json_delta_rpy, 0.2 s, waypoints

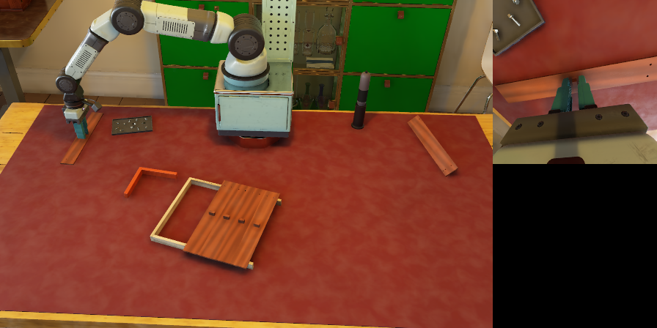R 55 -620 19, 0 -1 -100, 100 -7 0, 17. Camera 1525 58 1129, -77 -4 -64, -5 100 -1

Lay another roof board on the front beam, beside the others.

{"arm": {"position": {"x": 0.3, "y": 0.1, "z": -0.1}, "rotation": {"roll": 0.0, "pitch": 0.2, "yaw": 0.0}, "grip": 0.00}}
